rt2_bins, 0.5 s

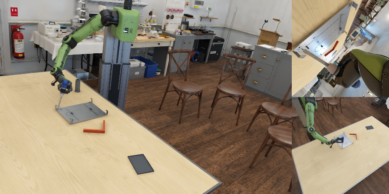R 410 -518 915, 93 -37 -4, 35 91 -21, 25, tips 16 29 123, 23 69 125, 7 69 124, -10 43 56. Base. Camera 2065 -723 1657, -82 41 -40, 38 91 15

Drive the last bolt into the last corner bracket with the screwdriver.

0 127 127 124 126 128 126 227 128 128 128 128 128 128 128 128 128 128 128 128 128 128 128
